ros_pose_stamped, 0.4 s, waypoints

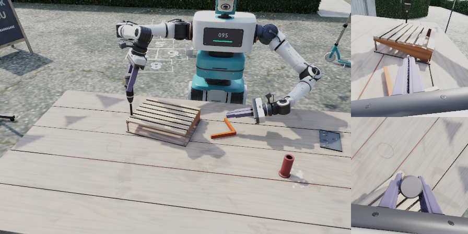R 482 -425 236, 18 -30 -94, -86 -51 0, 36. L 434 61 96, 3 -97 -25, -97 -9 22, 2. Base. Camera 1634 -20 875, -82 -13 -56, -15 99 0
right_pose: {position: {x: 0.4824, y: -0.4245, z: 0.2363}, orientation: {x: 0.855, y: -0.487, z: 0.155, w: 0.088}}
right_gripper: {position: 0.0358}
left_pose: {position: {x: 0.4341, y: 0.0610, z: 0.0958}, orientation: {x: 0.629, y: -0.479, z: 0.388, w: 0.474}}
left_gripper: {position: 0.0017}
base: {forward: 0.0000, left: 0.0000, turn_left: 0.000}

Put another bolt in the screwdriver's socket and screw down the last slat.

right_pose: {position: {x: 0.4823, y: -0.4248, z: 0.2303}, orientation: {x: 0.855, y: -0.487, z: 0.154, w: 0.087}}
right_gripper: {position: 0.0203}
left_pose: {position: {x: 0.4347, y: 0.0114, z: 0.1004}, orientation: {x: 0.532, y: -0.525, z: 0.470, w: 0.470}}
left_gripper: {position: 0.0003}
base: {forward: -0.0001, left: 0.0000, turn_left: 0.000}
